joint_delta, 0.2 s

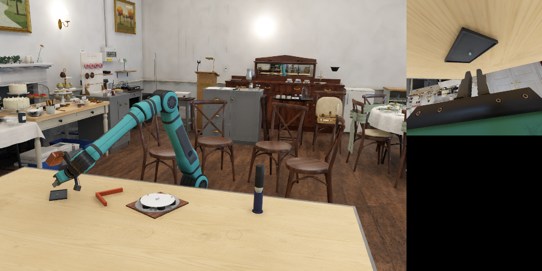R joints 50 20 98 -60 64 108, 444 -719 61, -48 -63 -61, 79 -61 0, 12. Base. Camera 2099 -322 671, -96 17 -23, 18 98 2

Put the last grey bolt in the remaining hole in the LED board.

R501510516487482521500
